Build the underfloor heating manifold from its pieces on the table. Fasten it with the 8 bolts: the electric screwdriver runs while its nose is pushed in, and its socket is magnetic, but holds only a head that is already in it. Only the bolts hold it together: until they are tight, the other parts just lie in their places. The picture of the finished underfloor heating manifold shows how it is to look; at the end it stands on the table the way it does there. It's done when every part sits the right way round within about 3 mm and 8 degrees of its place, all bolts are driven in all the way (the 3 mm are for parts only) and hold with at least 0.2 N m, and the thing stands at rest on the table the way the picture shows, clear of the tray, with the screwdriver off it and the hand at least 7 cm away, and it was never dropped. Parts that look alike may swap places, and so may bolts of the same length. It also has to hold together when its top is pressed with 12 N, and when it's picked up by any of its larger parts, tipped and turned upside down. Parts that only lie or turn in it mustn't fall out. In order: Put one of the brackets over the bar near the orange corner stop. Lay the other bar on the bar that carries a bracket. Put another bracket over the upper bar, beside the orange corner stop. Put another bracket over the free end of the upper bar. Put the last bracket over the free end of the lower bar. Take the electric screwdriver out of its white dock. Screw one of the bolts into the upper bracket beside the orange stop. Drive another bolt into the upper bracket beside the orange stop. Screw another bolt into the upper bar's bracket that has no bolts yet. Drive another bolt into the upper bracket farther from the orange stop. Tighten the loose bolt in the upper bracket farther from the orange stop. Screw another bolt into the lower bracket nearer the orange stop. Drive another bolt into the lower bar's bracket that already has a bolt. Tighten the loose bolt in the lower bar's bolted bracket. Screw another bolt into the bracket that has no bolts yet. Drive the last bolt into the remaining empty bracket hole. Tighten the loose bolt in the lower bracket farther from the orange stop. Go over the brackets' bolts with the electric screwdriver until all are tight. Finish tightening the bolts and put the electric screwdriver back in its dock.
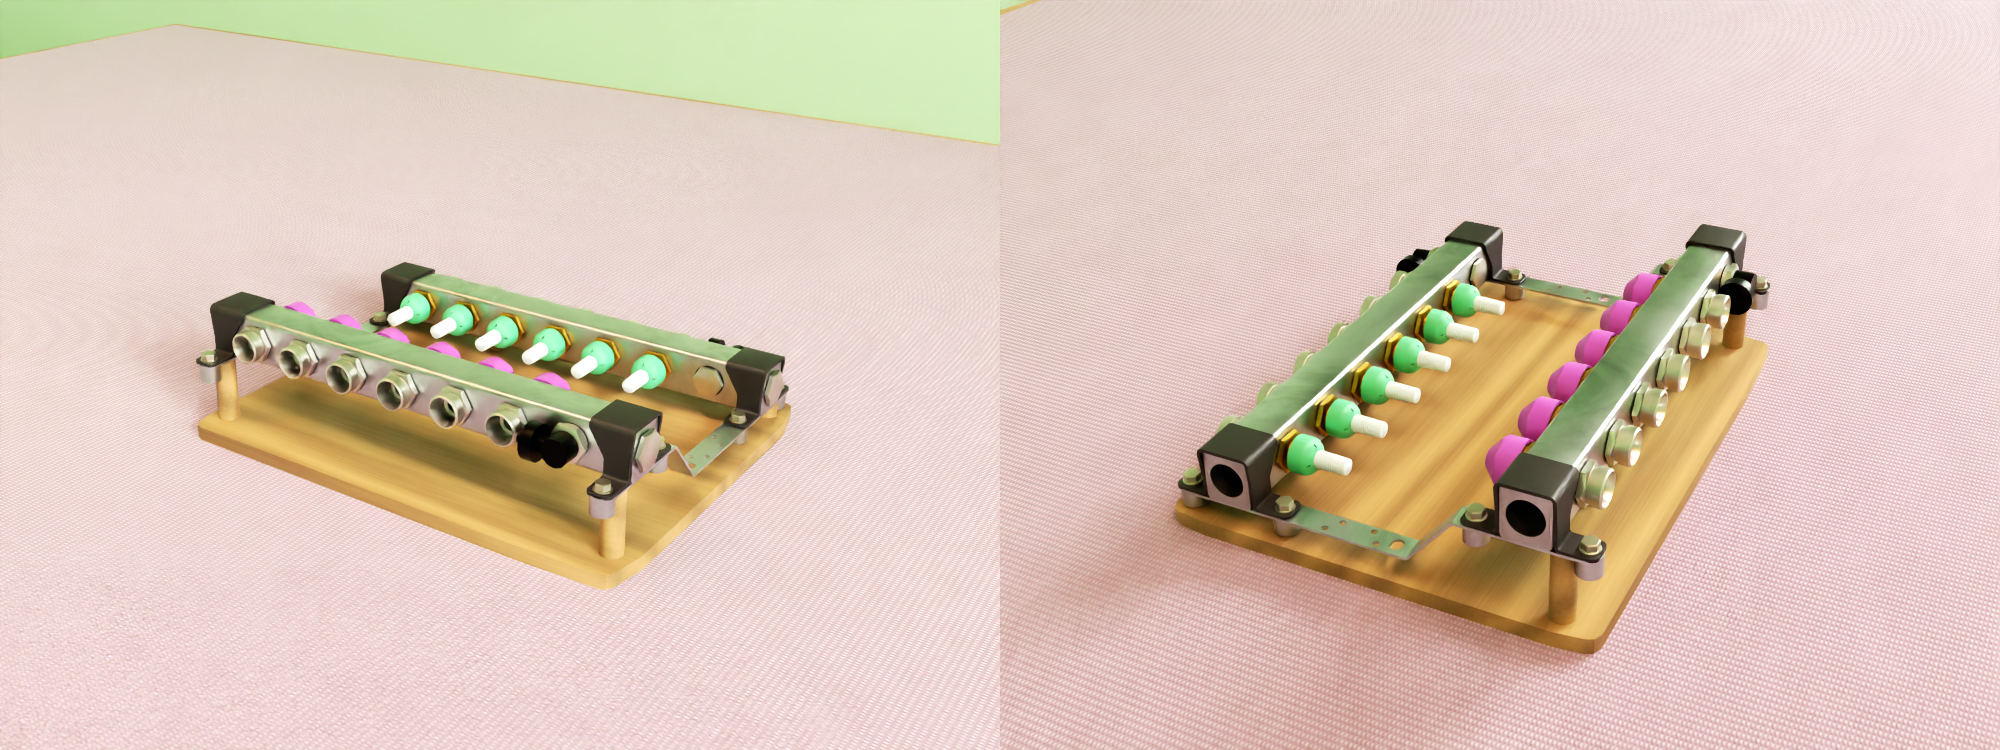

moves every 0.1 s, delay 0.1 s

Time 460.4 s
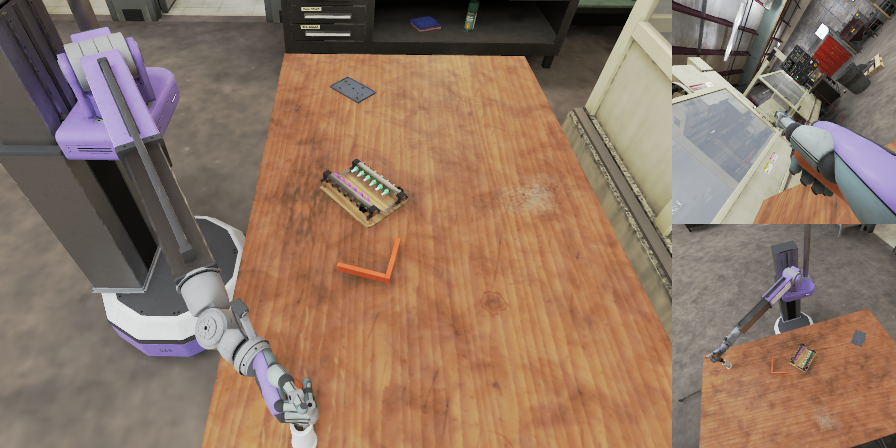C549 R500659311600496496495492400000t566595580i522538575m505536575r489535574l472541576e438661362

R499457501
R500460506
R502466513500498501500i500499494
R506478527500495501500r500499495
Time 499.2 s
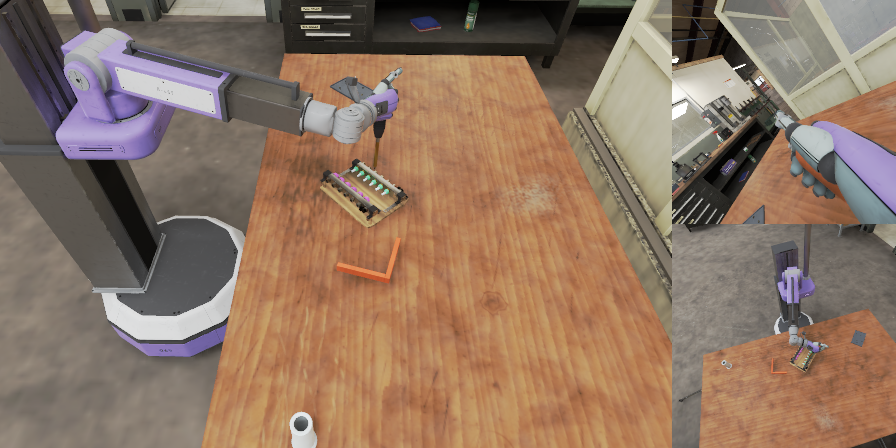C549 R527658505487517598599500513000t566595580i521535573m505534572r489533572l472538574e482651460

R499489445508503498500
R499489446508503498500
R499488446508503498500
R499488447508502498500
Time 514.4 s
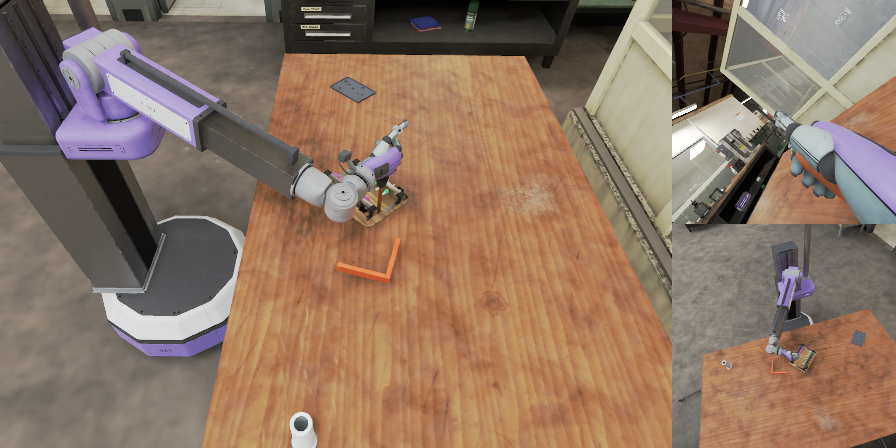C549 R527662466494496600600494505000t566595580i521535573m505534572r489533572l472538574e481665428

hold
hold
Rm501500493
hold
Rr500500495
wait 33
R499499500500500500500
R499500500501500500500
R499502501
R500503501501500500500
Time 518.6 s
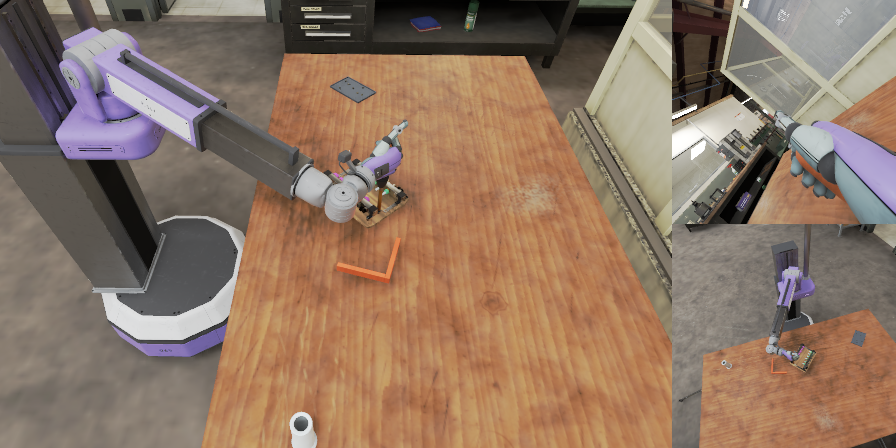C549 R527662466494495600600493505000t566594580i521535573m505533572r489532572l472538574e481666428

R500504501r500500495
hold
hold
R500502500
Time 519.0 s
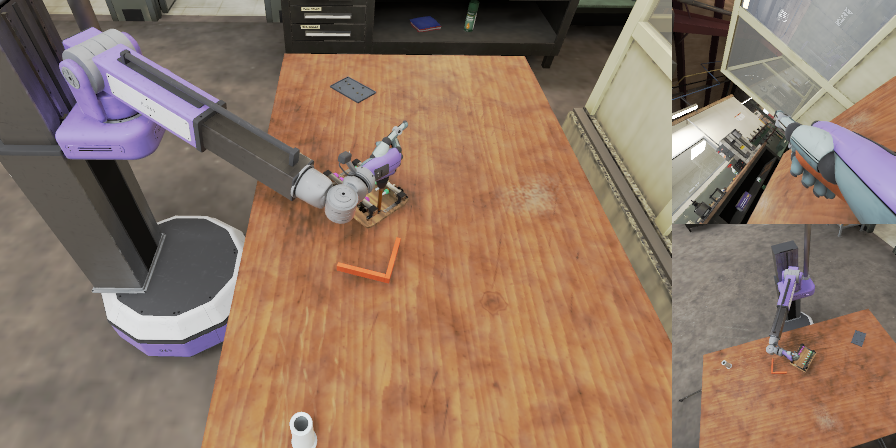C549 R527663466494496600600493505000t566594580i521535573m505533572r489532572l472538574e481666428

hold
R499503500i500500494
hold
hold
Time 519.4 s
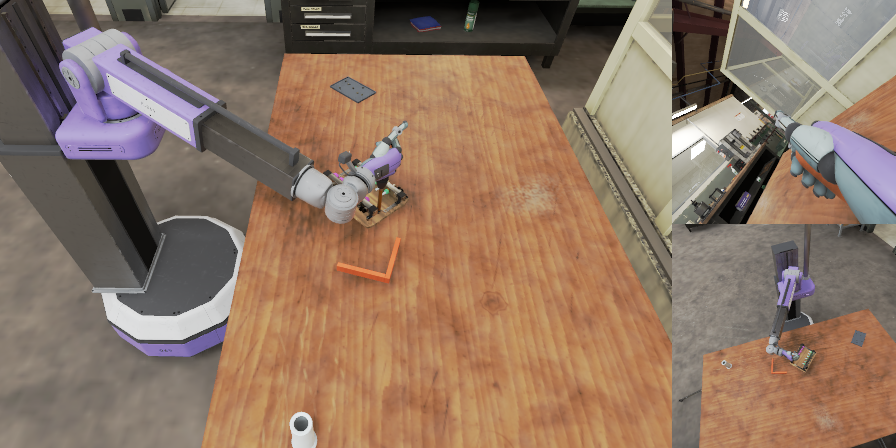C549 R527663466494496600600493505000t566594580i521535573m505533572r489532572l472538574e481667428

hold
hold
hold
hold
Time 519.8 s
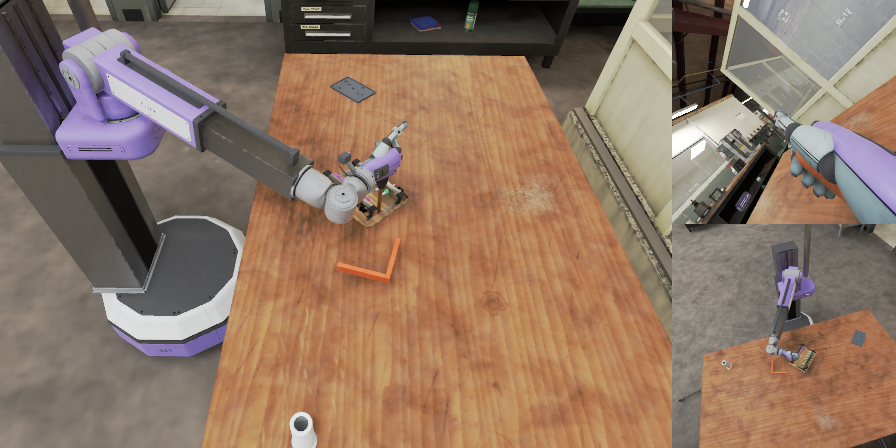C549 R527663466494496600600493505000t566594580i521535573m505533572r489532572l472538574e481667428

hold
R499499500500498501500
R498497500
R499497499500498500500
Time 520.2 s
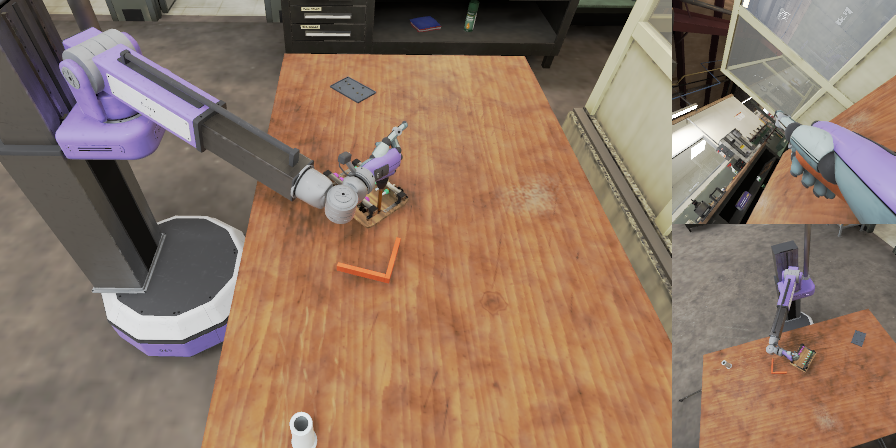C549 R527663466493497600600494507000t566594580i521535572m505533572r489532572l472538574e482666427

R499497499501498500500
R499496500
R499496500
R499495500
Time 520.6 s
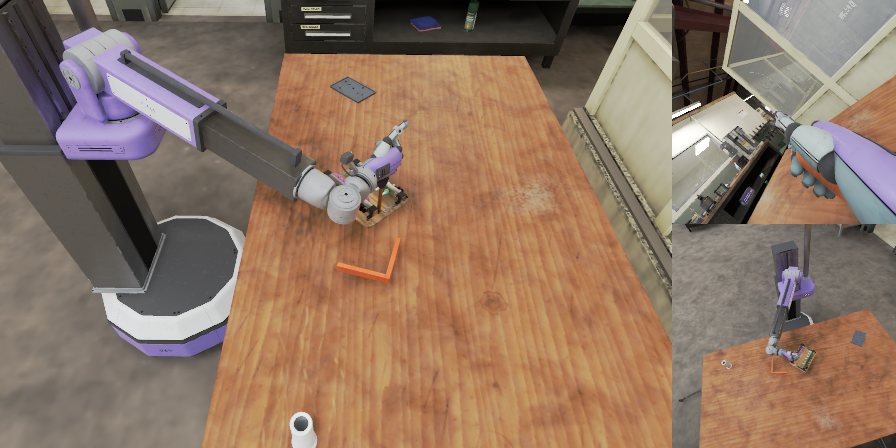C549 R527662466491495599599494509000t566594580i521535572m505533572r489532571l472538573e483666427

hold
Rr500500494
hold
hold
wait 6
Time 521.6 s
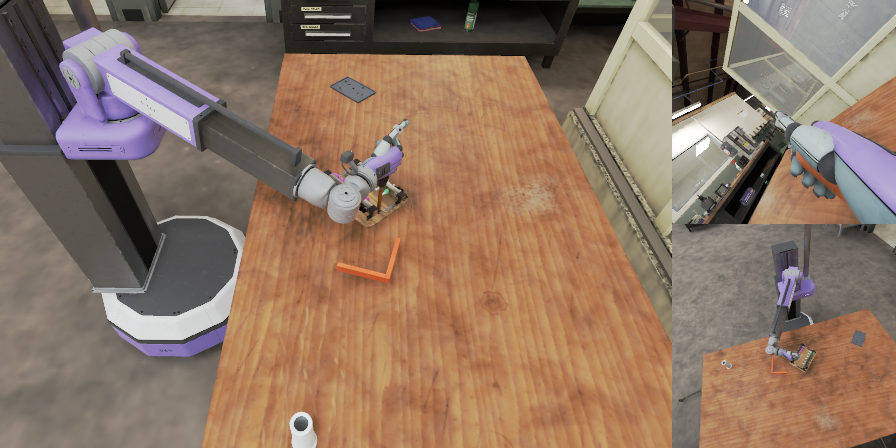C549 R527662466491495599599494509000t566594580i521535572m505533572r489532571l472538574e483665427

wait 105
R499495501
R498491500
R498485504
R498479511
R498480525499499500500
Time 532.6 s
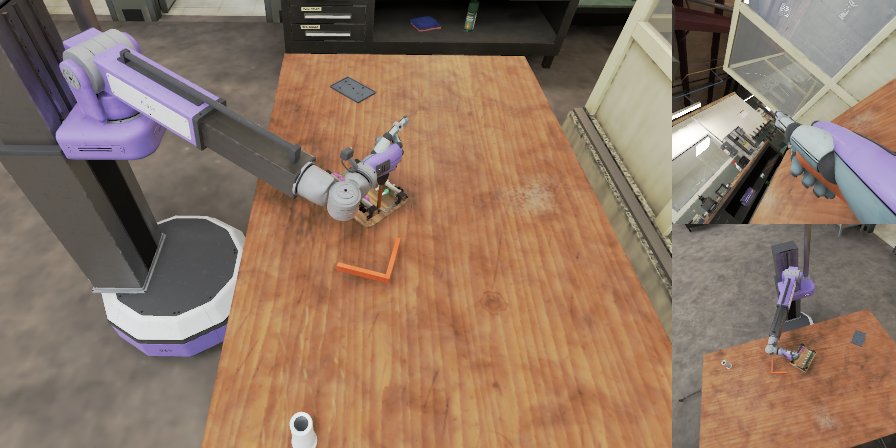C549 R526658467491495599599494509000t566594580i521535572m505533572r489532571l472538574e482661428

R496488541
R495497553500498499500
R494502557
R493504557500498500500
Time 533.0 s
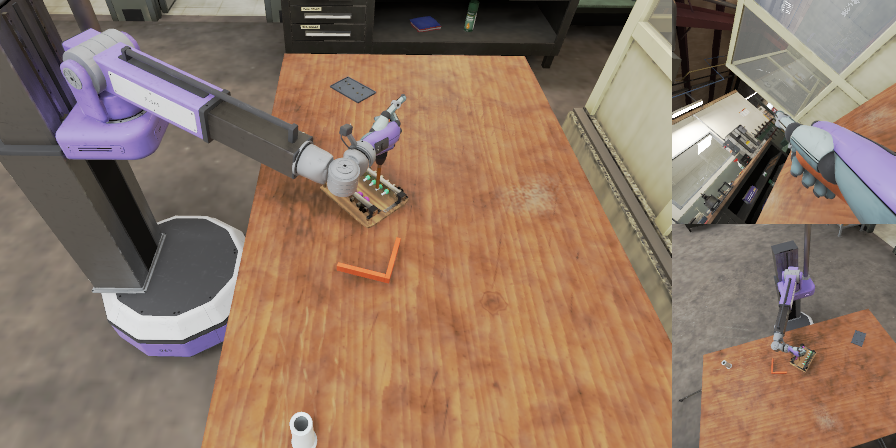C549 R525655484489495599599493511000t566594580i521535572m505533572r489532571l472538573e481659445

R492503556
R492502557499499500500
R492501558499498500500
R492501558
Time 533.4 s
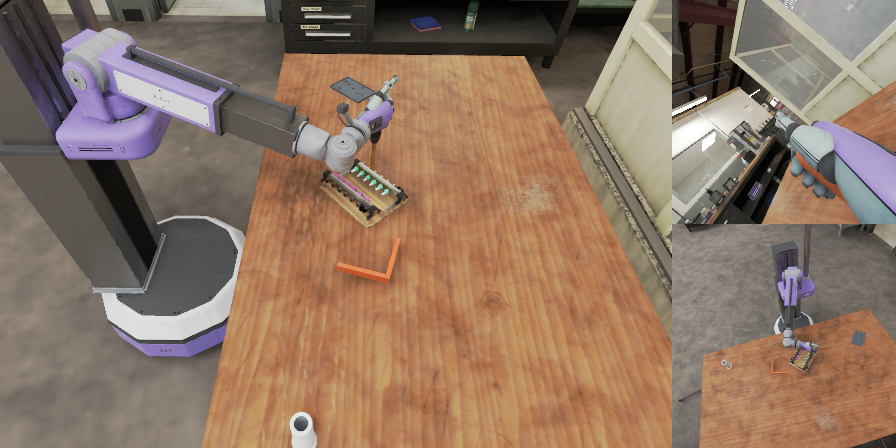C549 R522656508487495599599493513000t566594580i521535572m505533572r489532571l472538573e478660465

R491500557499499500500
R490500556499499500500
R489500557499498500500
R489501556
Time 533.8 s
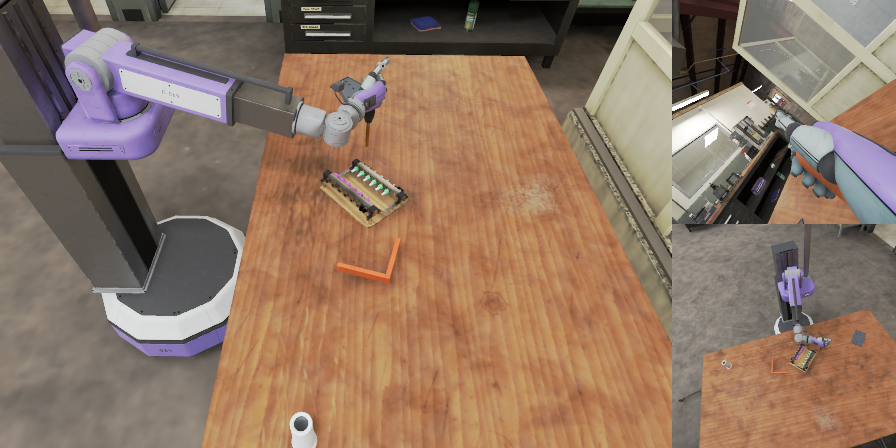C549 R519657532484495599599494515000t566594580i521535572m505533572r489532571l472538573e475661485

R489501555499499499500
R489501554500499499500
R489501555500499500500
R489500556499499500500
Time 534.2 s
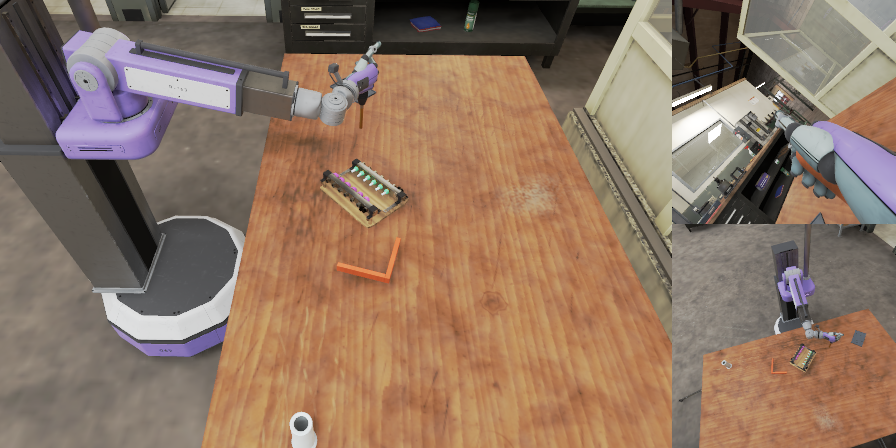C549 R514658555482495598598493518000t566594580i521535572m505533572r489532571l472538573e471662504

R489500555499498500500
R489500555
R488501557499499500500
R487501557499499500500
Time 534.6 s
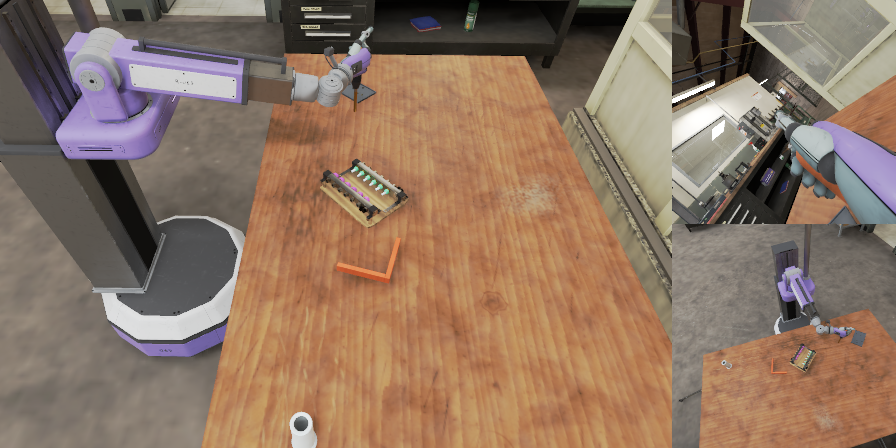C549 R510659578479495598598493520000t566595580i521535572m505533572r489532571l472538573e468662523

R487501556
R487502554500499500500
R486502555500498500500
R486502553
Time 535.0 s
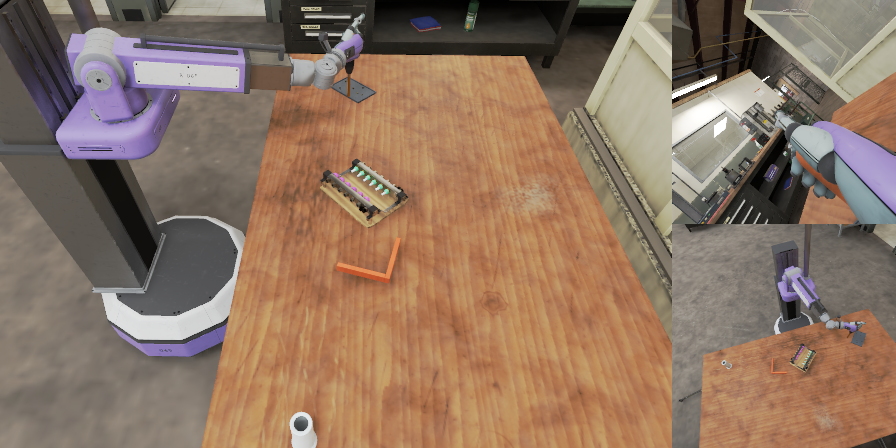C549 R504660602477495597597493522000t566595580i521535572m505533572r489532571l472538573e465663542

R486501553499499500500
R487503547499499500500
R489507537
R493511523
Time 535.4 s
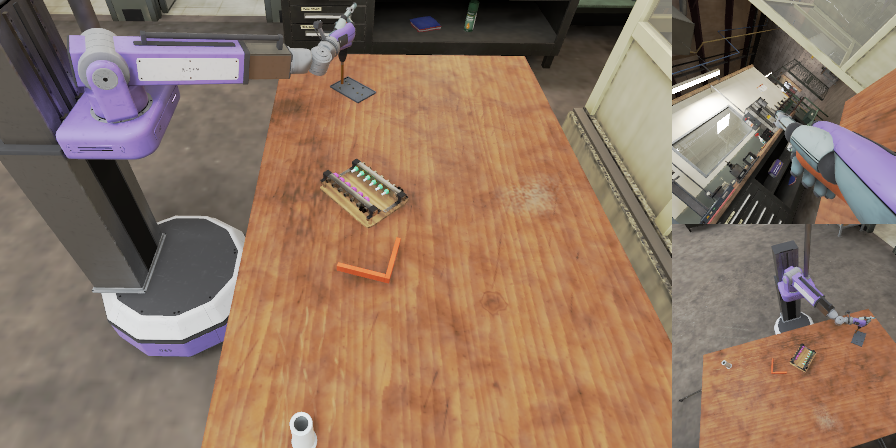C549 R498663624475495597597493524000t566595580i521535572m505533572r489532571l472538573e462665558

R497512510
R499510501499499499500
hold
hold
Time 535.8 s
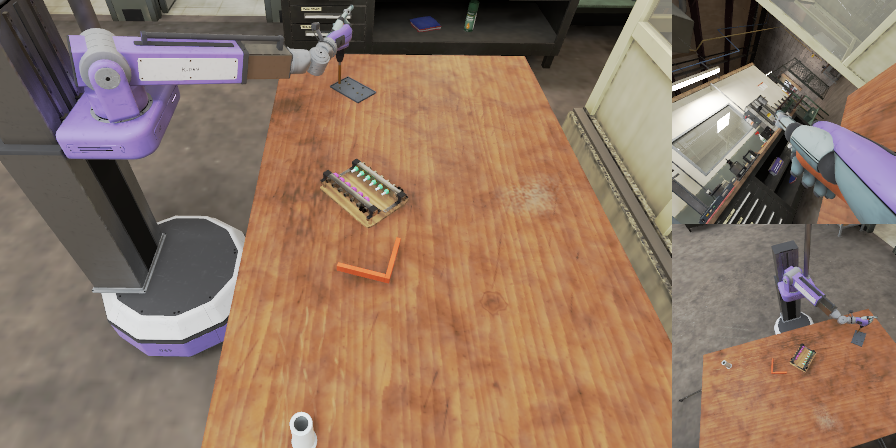C549 R497667627475495597597493525000t566595580i521535572m505533572r489532571l472538573e462669560

hold
hold
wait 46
R499500499
R498502500
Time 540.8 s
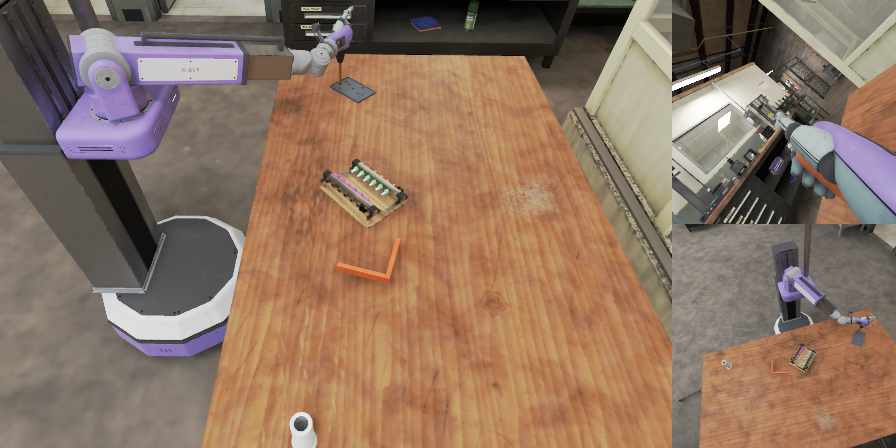C549 R497667627475496597597493525000t566595580i521535572m505533572r489532571l472538573e462669560

R498504500
R498504500
R499504499
R499503499
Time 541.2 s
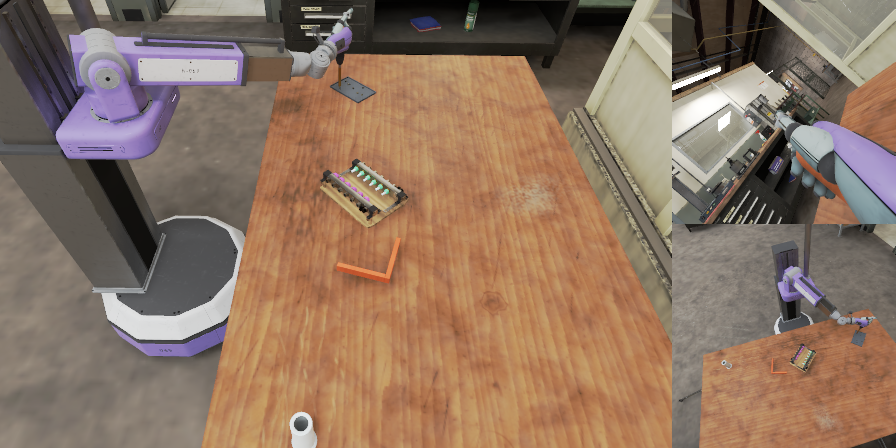C549 R497669627475495597597493525000t566595580i521535572m505533572r489532571l472538573e461671561

hold
hold
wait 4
R500499498500501500500
R503499496500503500500
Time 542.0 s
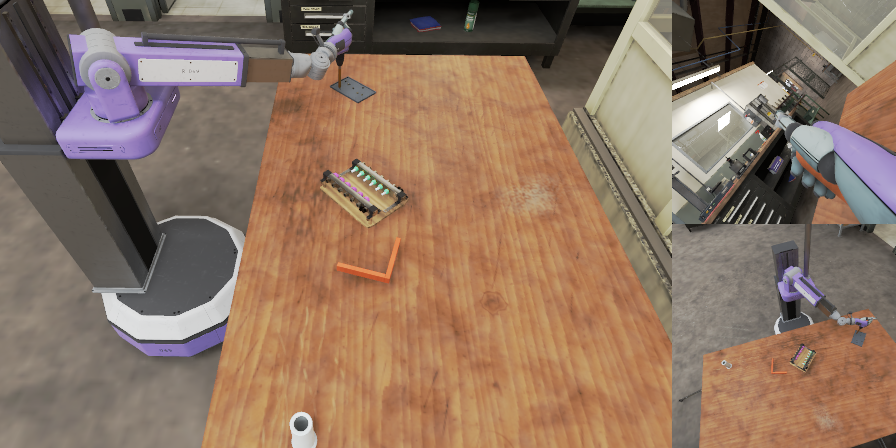C549 R497670627475495597597493525000t566595580i521535572m505533572r489532571l472538573e461671560

R507499492499505500500
R511499489499507500500
R514499487500509500500
R515499486500510500500
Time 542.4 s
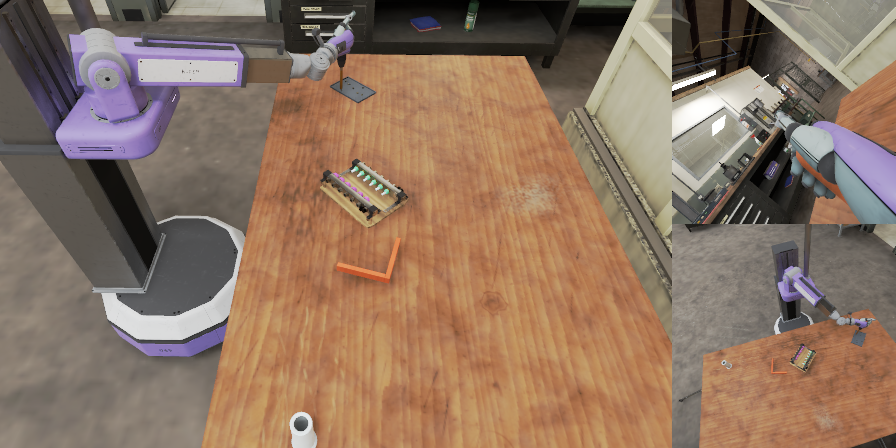C549 R501670624482496598598493518000t566595580i521535572m505533572r489532571l472538573e461671559

R516499485500510500500
R516499485500510500500
R516499486500510499500
R515499486499510499500
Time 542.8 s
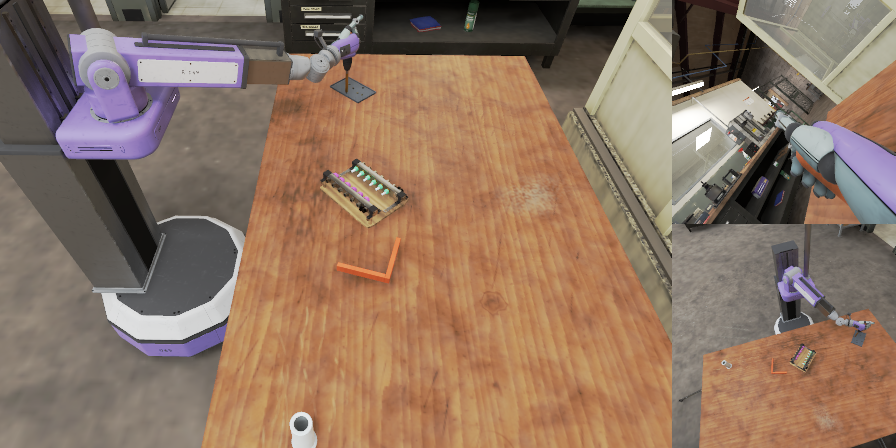C549 R508670619496496600600493504000t566595580i521535572m505533572r489532571l472538573e461671557

R515499486500510500500
R515498485500510500500
R515498486500510500500
R514499486500509500500
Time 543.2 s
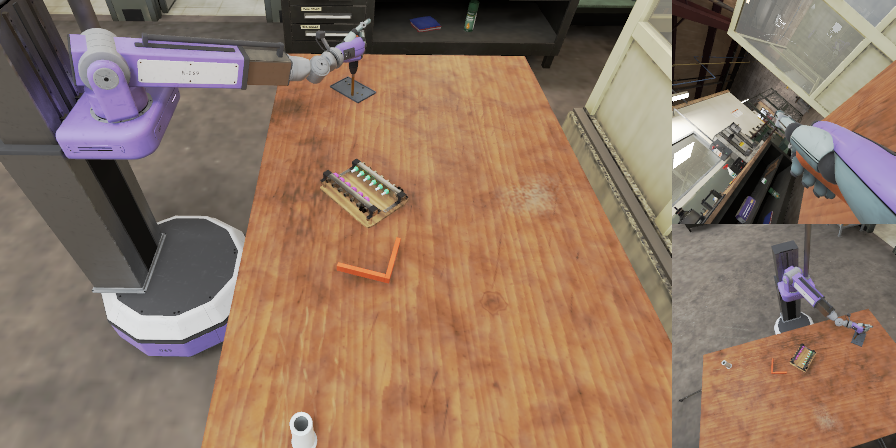C549 R516670613510496599599493490000t566595580i521535572m505533571r489532571l472538573e461671555

R511499488500507500500i500500494
R506498489500505500500
R502498491
R500499493
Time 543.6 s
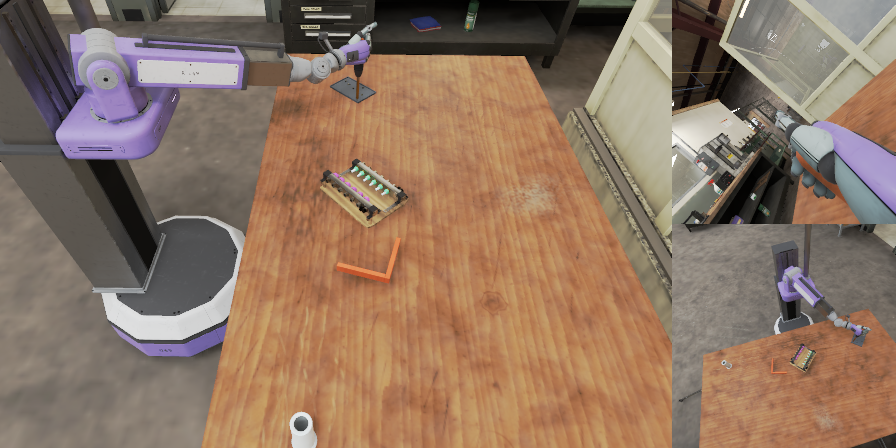C549 R520670609519496598598493481000t566595580i521535572m505533571r489532571l472538573e461671554

R499499494m500500493
hold
hold
hold
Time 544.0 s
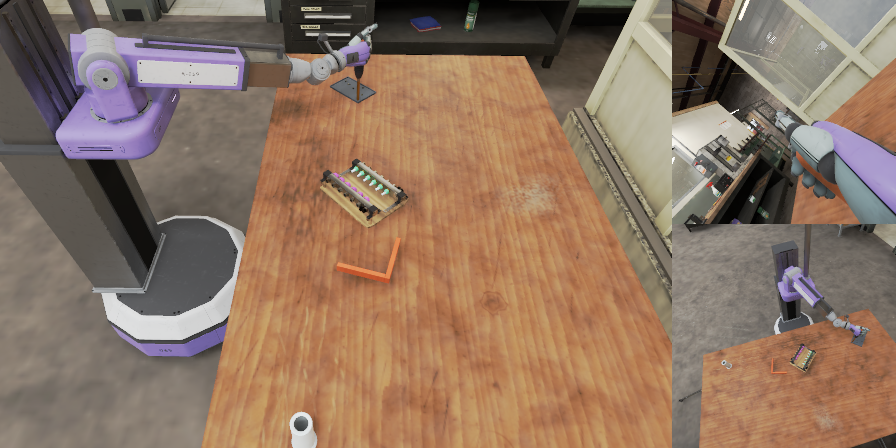C549 R520670607519495598598493481000t566595580i521535572m505533571r489532571l472538573e461671553

hold
hold
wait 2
R500498499
R500497500
